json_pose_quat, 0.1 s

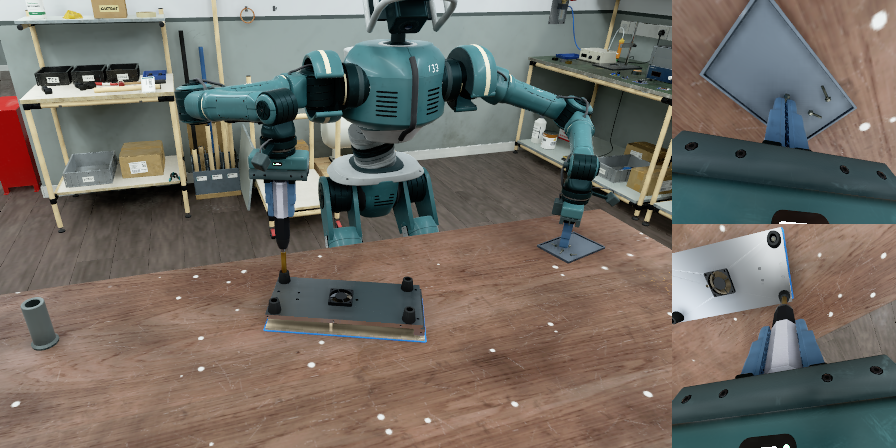R 398 -393 214, 0 0 -100, -34 -94 0, 29. L 387 351 15, 1 1 -100, 73 -69 0, 2. Base. Camera 1293 -551 656, -85 26 -47, 29 96 1
{"right": {"position": [0.398, -0.393, 0.214], "rotation": [0.002, 0.985, -0.172, 0.001], "gripper": 0.029}, "left": {"position": [0.387, 0.351, 0.015], "rotation": [0.001, -0.919, -0.395, -0.005], "gripper": 0.002}, "base": [0.000, 0.000, 0.000]}

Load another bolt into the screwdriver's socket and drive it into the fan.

{"right": {"position": [0.398, -0.393, 0.209], "rotation": [0.001, 0.984, -0.177, 0.001], "gripper": 0.000}, "left": {"position": [0.387, 0.352, 0.015], "rotation": [0.001, -0.917, -0.398, -0.005], "gripper": 0.017}}
